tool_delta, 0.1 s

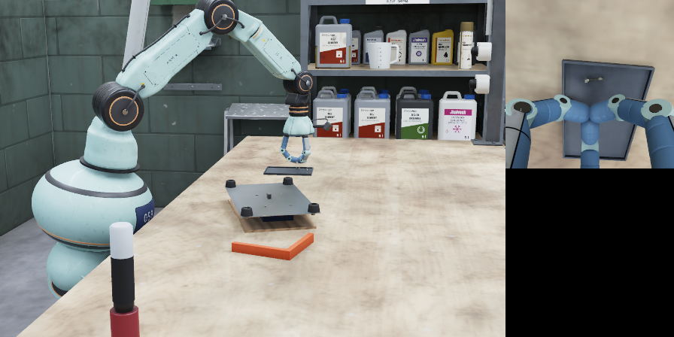R 140 457 2194, 0 100 -1, -55 -1 -83, 1, tips 0 -8 132, 7 4 132, -7 4 132. Base. Camera 1244, 0 21 98, 100 1 0

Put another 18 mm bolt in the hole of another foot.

R501502499500500500499t500504498i496498497m504498497 B500500500
